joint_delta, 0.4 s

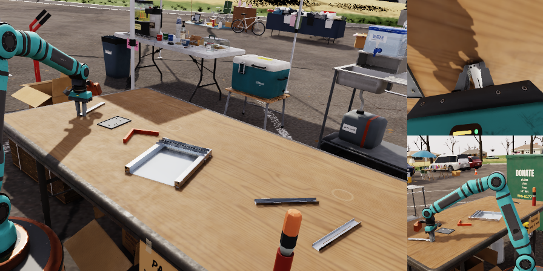R joints -31 13 104 0 63 4, 655 350 12, 0 -1 -100, -45 89 -1, 23. Base. Camera -195 -1197 659, 70 59 -40, 66 -74 8

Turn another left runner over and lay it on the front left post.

R500492480496533497497
